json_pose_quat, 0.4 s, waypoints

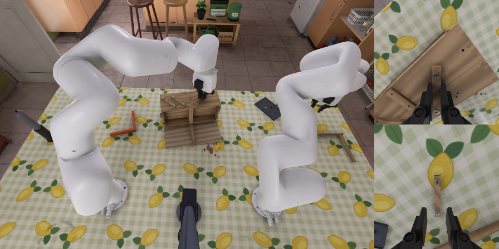R 537 -675 71, 0 0 -100, -53 -85 0, 30. L 495 -47 182, 2 1 -100, -54 -84 -1, 12. Camera -89 3 796, 55 2 -83, 4 -100 0
{"right": {"position": [0.537, -0.675, 0.071], "rotation": [0.001, 0.961, -0.276, 0.000], "gripper": 0.030}, "left": {"position": [0.495, -0.047, 0.182], "rotation": [0.005, -0.959, 0.282, -0.007], "gripper": 0.012}}

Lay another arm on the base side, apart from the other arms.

{"left": {"position": [0.494, -0.047, 0.179], "gripper": 0.007}}
